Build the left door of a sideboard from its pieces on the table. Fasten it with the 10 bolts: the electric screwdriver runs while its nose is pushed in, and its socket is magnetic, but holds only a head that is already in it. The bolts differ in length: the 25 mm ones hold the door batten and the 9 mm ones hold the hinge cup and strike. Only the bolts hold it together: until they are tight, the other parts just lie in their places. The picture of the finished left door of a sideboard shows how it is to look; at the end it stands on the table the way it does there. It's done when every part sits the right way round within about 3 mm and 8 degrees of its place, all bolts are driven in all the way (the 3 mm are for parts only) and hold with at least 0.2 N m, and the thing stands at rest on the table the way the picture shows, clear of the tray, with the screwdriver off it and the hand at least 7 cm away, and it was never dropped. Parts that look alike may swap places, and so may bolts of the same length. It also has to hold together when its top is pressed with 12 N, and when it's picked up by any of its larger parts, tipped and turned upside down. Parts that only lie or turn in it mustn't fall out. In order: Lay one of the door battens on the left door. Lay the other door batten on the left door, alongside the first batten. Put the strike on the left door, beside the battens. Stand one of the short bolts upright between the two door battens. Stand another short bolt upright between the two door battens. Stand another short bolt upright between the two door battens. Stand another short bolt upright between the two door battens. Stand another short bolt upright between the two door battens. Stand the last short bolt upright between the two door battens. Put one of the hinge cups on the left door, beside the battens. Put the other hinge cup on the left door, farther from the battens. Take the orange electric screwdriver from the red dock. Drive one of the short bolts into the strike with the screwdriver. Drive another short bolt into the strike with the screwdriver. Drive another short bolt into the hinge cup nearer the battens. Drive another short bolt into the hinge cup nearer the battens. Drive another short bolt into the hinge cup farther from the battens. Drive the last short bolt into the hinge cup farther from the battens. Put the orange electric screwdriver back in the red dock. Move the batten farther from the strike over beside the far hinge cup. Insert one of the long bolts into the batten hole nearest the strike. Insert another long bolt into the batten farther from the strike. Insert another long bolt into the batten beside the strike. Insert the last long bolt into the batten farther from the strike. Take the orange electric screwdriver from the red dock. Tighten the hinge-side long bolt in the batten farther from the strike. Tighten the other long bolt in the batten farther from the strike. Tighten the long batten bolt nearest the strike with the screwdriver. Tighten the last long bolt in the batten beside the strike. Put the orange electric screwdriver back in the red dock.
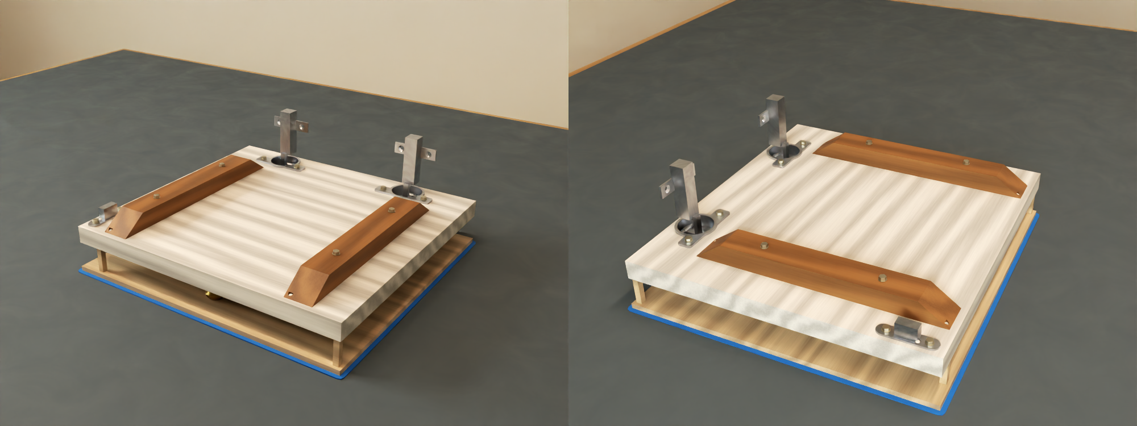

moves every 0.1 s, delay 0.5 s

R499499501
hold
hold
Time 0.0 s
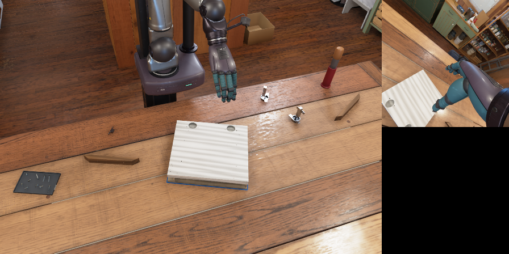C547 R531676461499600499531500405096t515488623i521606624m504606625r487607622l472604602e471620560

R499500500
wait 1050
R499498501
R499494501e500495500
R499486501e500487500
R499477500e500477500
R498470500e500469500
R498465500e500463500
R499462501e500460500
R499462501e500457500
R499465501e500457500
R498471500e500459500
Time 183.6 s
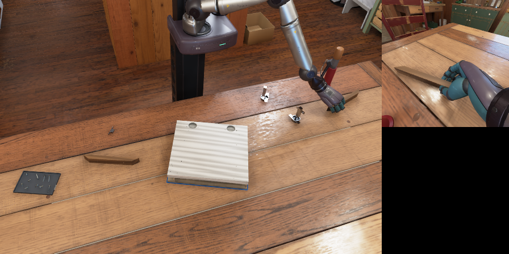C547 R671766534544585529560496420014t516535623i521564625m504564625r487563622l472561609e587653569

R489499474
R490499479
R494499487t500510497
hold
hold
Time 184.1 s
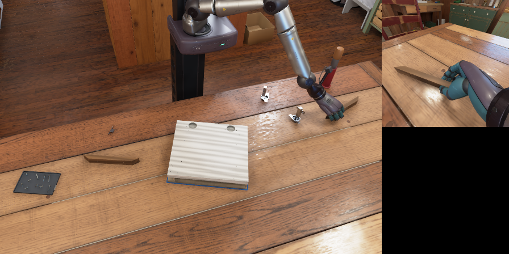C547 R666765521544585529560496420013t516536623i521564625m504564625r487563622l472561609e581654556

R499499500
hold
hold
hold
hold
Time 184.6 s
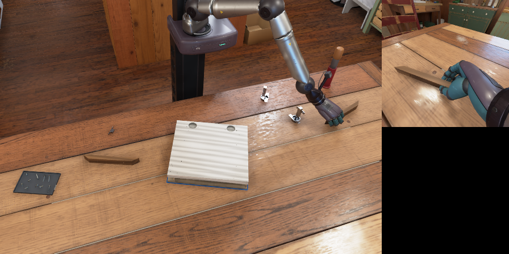C547 R664765516544585529560496420014t516535623i521564625m504564625r487563622l472561609e577655551

Rt500509497i500493498m500499500
Rt500503499i500497499r500499500
Rt500499500i500501500m500501500r500501500l500501500
Rt500497500i500503500m500503500r500503500l500503500
Rt500495500i500505500m500505500r500506500l500506500
Rt500484500i500513500m500512500r500511500l500515500
Rt499485501i500510500m500509500r500511500l499514500
Ri500506500l500510500
Rl501504500
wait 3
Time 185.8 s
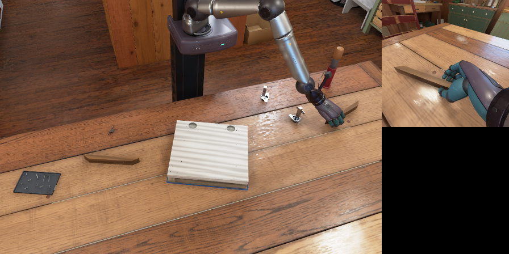C547 R664766515544585529560496420041t515520624i521576625m504575625r487575622l471576609e577655551

R499498501
R498495500
R496490500
R495485498e495489500
R494482498
R496486498
hold
R498497500
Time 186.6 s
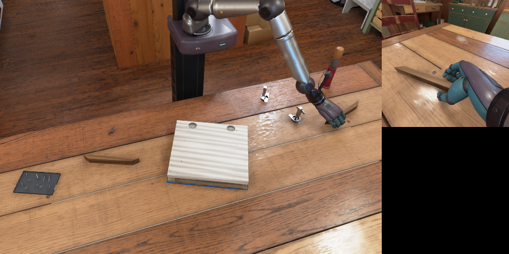C547 R664765515544585529560496420044t515517624i521576625m504576625r487577622l473579609e577654551

R499498501
hold
hold
hold
hold
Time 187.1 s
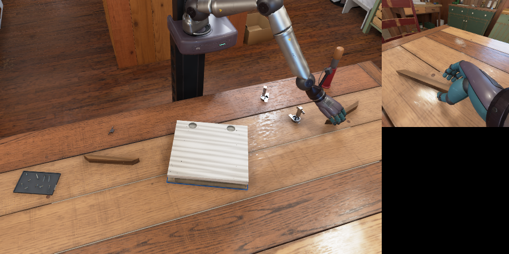C547 R663760515544585529560496420044t515517624i521576625m504576625r487577622l473579609e575650550

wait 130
R499494501
R498488501t500499500i500501500m500501500r500501500l500501500
R501482503498500503500t500496500i500504500m500504500r500504500l500504500
R506480508495500506500t500499500i500501500m500501500r500501500l500501500
R513482513491499510500t500494500i500506500m500506500r500506500l500505500
R517487518489499514500t500499500i500501500m500501500r500501500l500503500
R519491520487499516500t500494500i500506500m500507500r500506500l501504500
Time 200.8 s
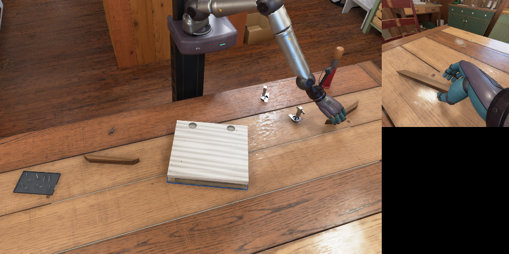C547 R663757515544585529560496420045t515517624i521577625m504576625r487577622l473579609e574649550

R520493521487498517500l500503500
R520496521488498517500l500503500
R520499521489498518500
R518502520490498517500
R516505518492498515500
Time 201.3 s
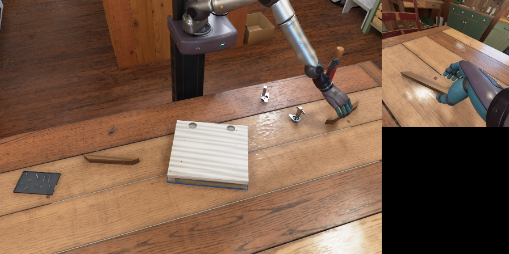C547 R668752519531593518562495422054t515512625i521581625m504581625r487582622l473585609e577644558

R512510514494498511500
R507514508
R503516504
R500515501
R499511501
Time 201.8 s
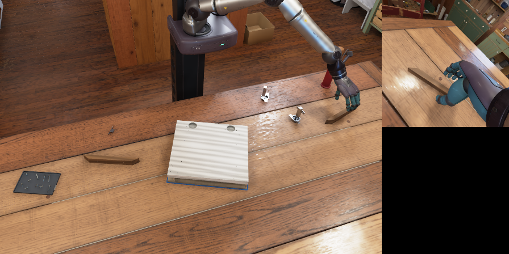C547 R676753528504600502565499424061t515509625i521585625m504585625r487585622l472588609e583649565

hold
R499501501
hold
hold
hold
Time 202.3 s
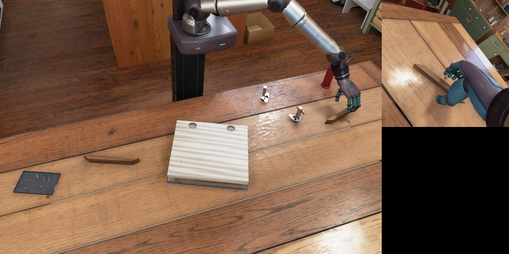C547 R677759529500600500566500425061t515509625i521585625m504585625r487585622l472588609e587656566

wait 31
R499500501
R500504501500503500500
R500509502499507500500
R499511503499509500500
R498511504500508500500e506513506
R496507505500506500500
R494503507
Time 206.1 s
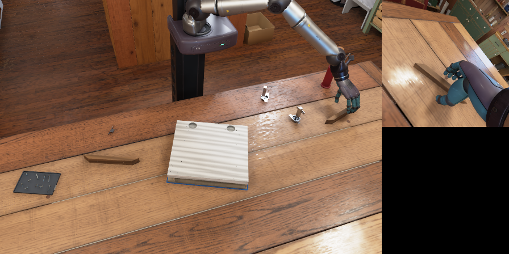C547 R677760529500600500566499425061t515509625i521585625m504585625r487585622l472588609e587657567

R493498509
R493496510
R492496510
R492496510
R492496511
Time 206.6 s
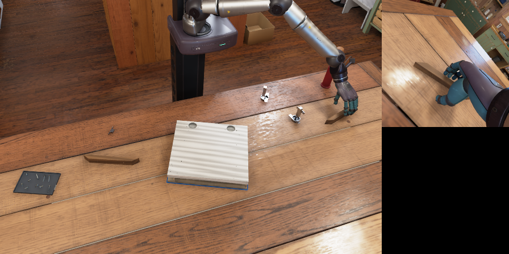C547 R677765530500600499557500418061t515509625i521585625m504585625r487585622l472588609e589660570

R491497510
R494497502
R497497493
R500498486
R501497484
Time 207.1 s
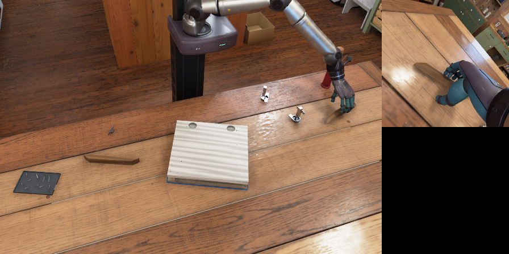C547 R674763534500600499557499418062t515509625i521585625m504585625r487585622l472588609e589655573

R501497487
hold
hold
hold
hold
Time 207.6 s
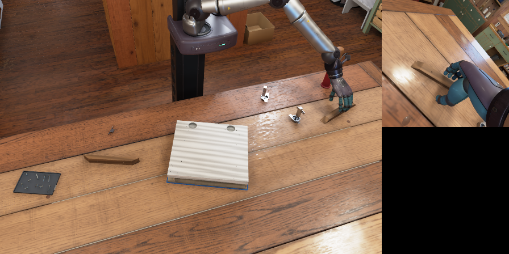C547 R673763532500600499557499418062t515509625i521585625m504585625r487585622l472588609e588655572

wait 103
Rt500505500i500495500m500495500r500495500l500496500
R500500500500497500500
R501501498500495500500t500505500i500495500m500495500r500495500l500496500
R502501497500493500500t500504500i500495500m500495500r500495500l500497500
R502502496500492500500t500504500m500496500l500497500
R501505498500493500500i500498500m500499500l500496500
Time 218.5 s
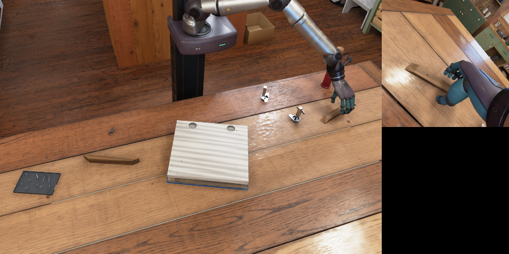C547 R674762530500600499557499418057t515511625i521583625m504583625r487583622l473585610e588656571

R500509499t501516498i500492499m500496500
R499511500t502527493i500485497m500493498
R499511500t500498500i500501500m500499500
R499507500
R499506501t499484502i500508501
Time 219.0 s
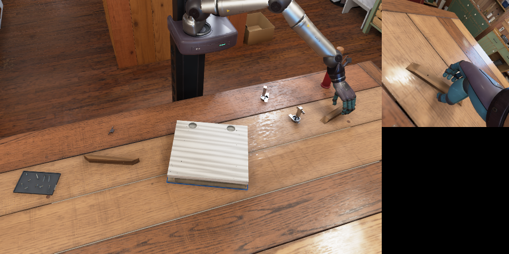C547 R675763529500600499564500423046t515516625i521577625m504577625r487577622l473580610e587657567

Rt500493501i500503501
R499499501t500498500
Rt500501500i500499500
hold
hold
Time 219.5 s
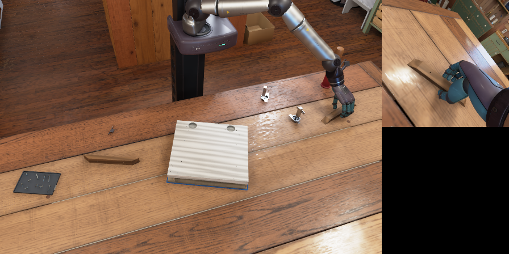C547 R675768529500600499565500424042t515519624i521576625m504576625r487577622l472579610e588660567

hold
Rt500505500i500495500m500496500r500494500l500497500
hold
Rm500496500l500497500
Rt500503500m500499500l500497500
Rt501510498i500495499m500498500
Rt501517496i500491498m500496499
Rt501516496i500491498m500495499r500495500l500494500
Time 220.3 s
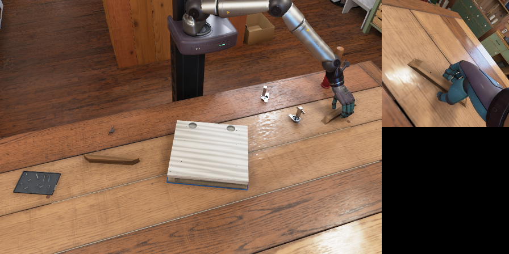C547 R675768529500600499565500424038t515520624i521572625m504573625r487573622l472577610e588660567

Rt501514496i500491498m500496499
Ri499490497
Rt502515496i499488497m500495499r500496499l500496500
hold
Ri500488497
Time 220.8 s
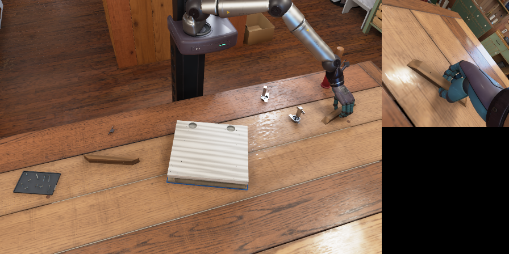C547 R675768529500600499565500424024t515530623i521569625m504569624r487569622l472571610e588660567

Rt501517495i500488497
Rl500499500
hold
hold
R499498501
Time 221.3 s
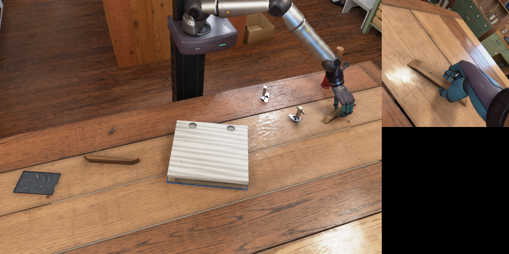C547 R675768529500600499565500424023t516529623i521568625m504567624r487566622l472566610e588660567

R498495501
R498491501
R498485501i500487497
R498483500
R499486500
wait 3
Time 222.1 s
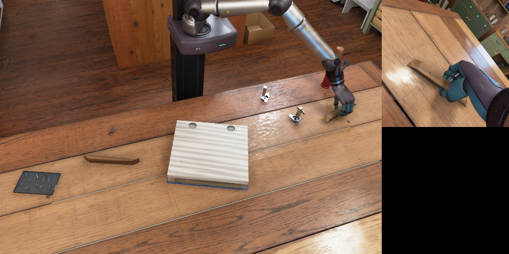C547 R675765529500600499565500424023t516530623i521568625m504567624r487566622l472565610e588658567

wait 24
Ri499487496
hold
hold
hold
hold
Rt500517494
hold
Rt500517495
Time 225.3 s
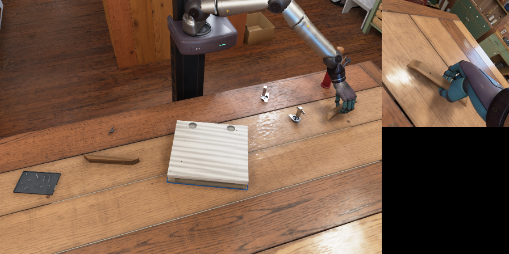C547 R675763529500600499565500424023t516529623i521567625m504567624r487566622l472565610e587656567

hold
hold
hold
Rt501518494
hold
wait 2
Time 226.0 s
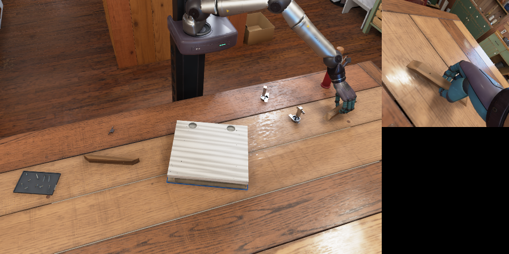C547 R675763529500600499565500424023t515529623i521567625m504567624r487566622l472565610e587656567

hold
Rr501498500
Rt502518495
R498498501
R498492500
R498482499e494490494
R491471496500500501500
R482463493500500503500
R469463490499500507500
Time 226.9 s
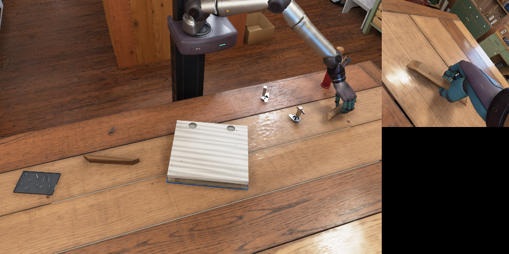C547 R675762529500600499565500424023t515529624i521567625m504567624r488566622l472565610e587656567

R462465488499500511500
R455471485500500513500
R452476483501500515500t502518494
R450480482502500515500
R449482481503499515500
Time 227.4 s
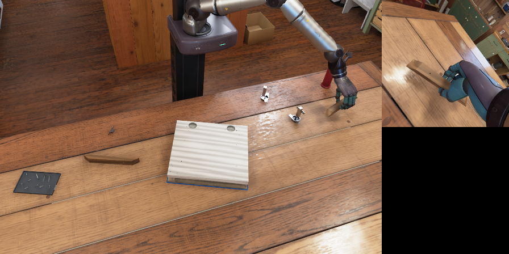C547 R670751526497600499565501424023t515529624i521567625m504567624r488566622l472565610e582646565

R449485481505498514500
R449487480506498513500
R448488480507498513500r500498499e472491476
R448488479508497512500
R447489480509496510500
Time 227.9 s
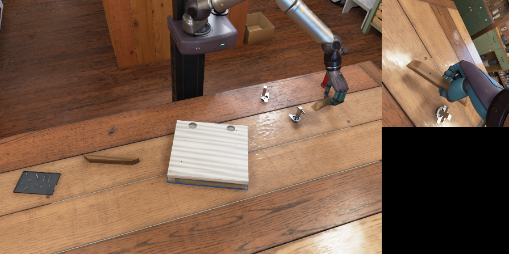C547 R647741518474597500564517425023t516529624i521567625m504567624r488566622l472565610e572635559

R448489479510496509500
R447490480510495508500r500499500
R447493479511495507500
R446494479511495505500
R446495480512495503500
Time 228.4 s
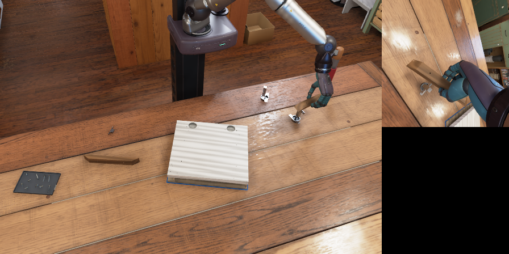C547 R626736509458591508562534430023t516529624i521567625m504567624r488566622l472565610e559630550

R446495481512494501500r500498499
R446494481511493500500
R445495480511493499500e456501481
R445495480511493497500r500499500
R445496479510493496500
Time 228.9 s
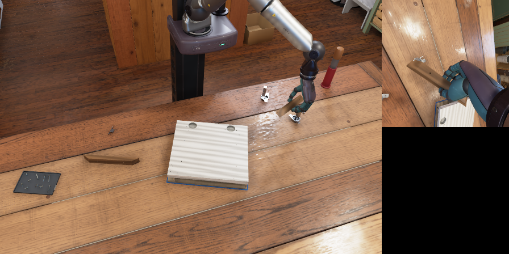C547 R601733500448583519563552443023t516529624i521567625m504567624r488566622l472565610e545627541

R445496478510492494500
R445497479509492493500m501496499
R445497479508492492500
R445498480506492490500
R445498482505492489500
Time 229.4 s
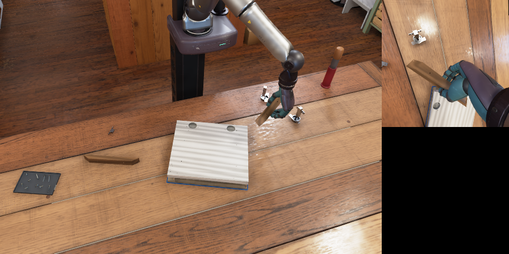C547 R580731491448581526569558457023t516530624i521567625m504567624r488566622l472565610e526627533

R444499482504492488500e448515496
R444500481503491488500
R444500480502491487500
R444501480500491486500
R445501481498492485500
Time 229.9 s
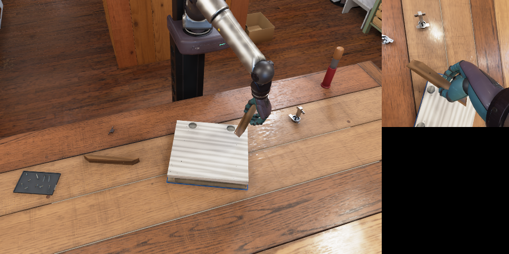C547 R554730481456585530582552474023t516530624i521567625m505567625r488566622l472565610e505630530

R445502482496492484500
R445504483494492484500
R444506483492492484500
R444509483490493485500e453531512
R445512484489494485500
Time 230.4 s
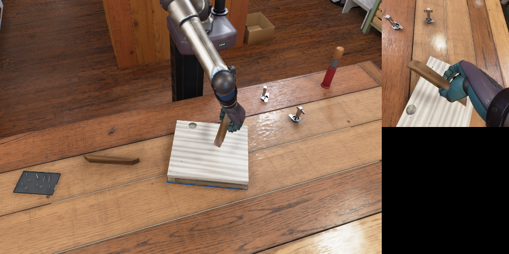C547 R531731472470592526593534487023t516530624i521567625m505567625r488566622l472565610e483637530

R448518486488494487500
R451525488488495488500
R463529491491497492500
R475530495
R489526497498499499500
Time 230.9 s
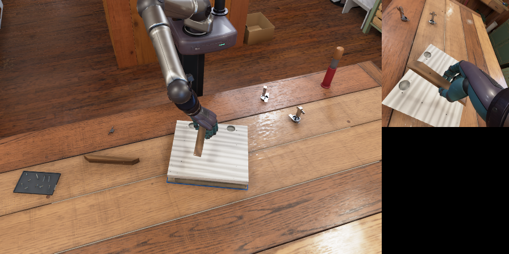C547 R510735464489599513599512494023t516530624i521567625m505567625r488566622l472565610e463649534

R496522499
R500519500
R501516501
R502512502
hold
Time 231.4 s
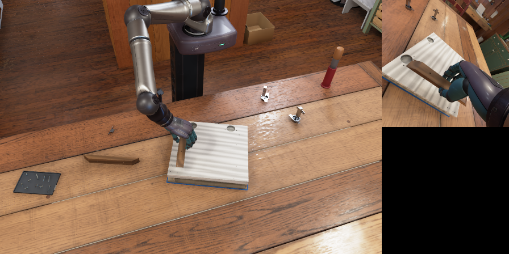C547 R495748460500600502600500498023t516530624i521567625m505567625r488566622l472565610e453662536

hold
hold
hold
hold
hold
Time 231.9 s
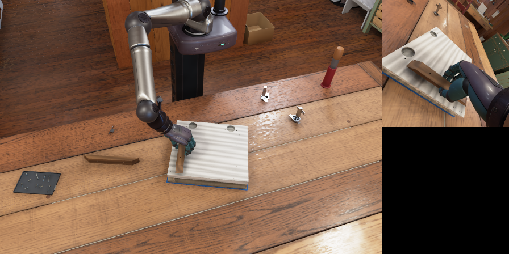C547 R495753460500600501600500499023t516530624i521567625m505567625r488566622l472565610e454666535

hold
Rt502518494
hold
hold
hold
hold
R500499501
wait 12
Rm499496499
hold
hold
hold
hold
hold
hold
hold
hold
hold
Rm501496499
hold
hold
hold
hold
hold
hold
hold
hold
Ri500488497
hold
hold
hold
hold
hold
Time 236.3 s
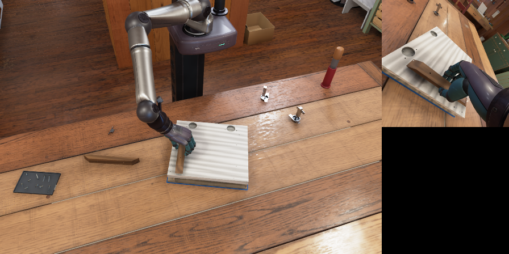C547 R495753460500600501600500499023t516530624i521567625m504567625r488566622l472565610e454666535

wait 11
Rm500495498
hold
hold
hold
hold
hold
R501499501499501499500
R502500502
R503501502498501499500
hold
hold
hold
hold
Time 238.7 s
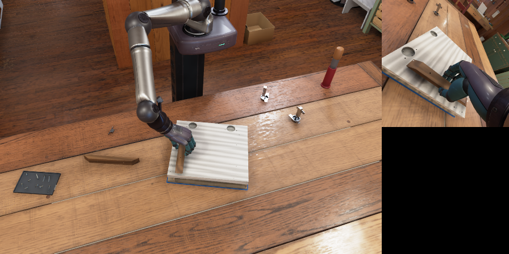C547 R495753459500600501600500498023t516530624i521567625m504567625r488566622l472565610e453666535

hold
hold
hold
hold
Ri499487496
hold
Rr500499500
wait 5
Rt501518494
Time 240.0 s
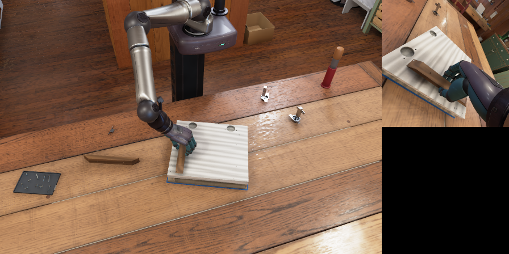C547 R496754460501600500600499497022t516530624i521567625m504567625r488566622l472565610e453666536

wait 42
Rt500518494
R501500501
R501501501
R501502500r500498500
R500502500500500501500t501518494
hold
Rr500497499
hold
hold
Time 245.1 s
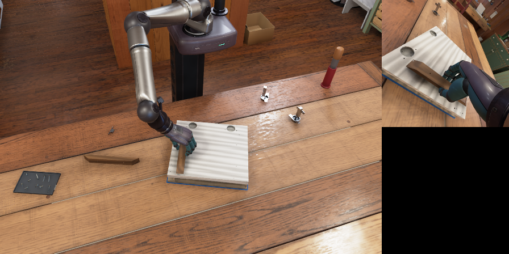C547 R496754460501600500600499497022t515530624i521567625m504567625r488567622l472565610e453667536

Rr500498500
Rt502518494
hold
Rr500497499
hold
hold
Ri500488497
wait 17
Rt501518494
hold
Rr501497499
Rm500496499
hold
Rr500498500
hold
hold
Rr500496499
hold
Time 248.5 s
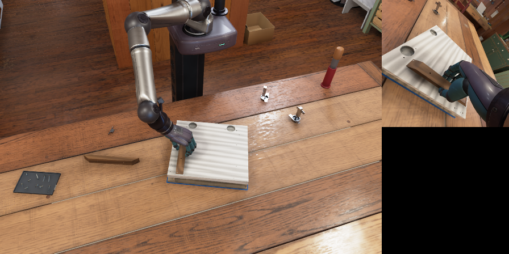C547 R496755459500600500600500498023t516529624i521567625m504567625r488566622l472565610e453667535

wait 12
Rr501496499
hold
hold
hold
hold
hold
hold
hold
hold
R501499501
R501498502
R501497502i499488496
hold
hold
hold
hold
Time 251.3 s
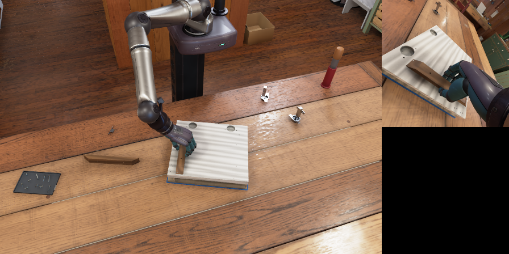C547 R496755459500600500600500498023t516529624i522567625m504567625r488566623l472565610e453667535

hold
hold
hold
hold
hold
Ri499488497
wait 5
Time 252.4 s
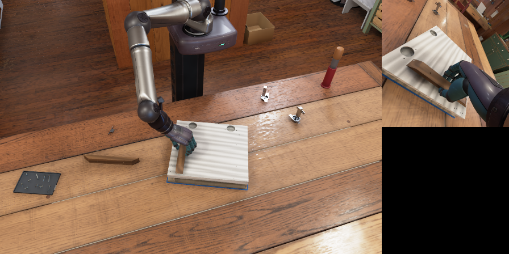C547 R496754460500600500600500497023t516529624i521567625m504567625r488565623l472565610e453666536

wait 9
Rt501517494
hold
hold
hold
Rr500497499
Rt500517495
hold
hold
Ri500488497
hold
Rt500518494
